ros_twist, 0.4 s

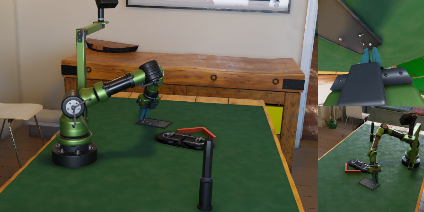R 184 470 795, -31 31 -90, -70 -71 0, 12. Camera 495 -1532 1449, -11 95 -29, 99 12 3

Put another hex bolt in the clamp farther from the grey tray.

twist: {linear: {x: -0.002, y: 0.000, z: -0.005}, angular: {x: 0.00, y: 0.00, z: 0.00}}
gripper: {position: 0.012}
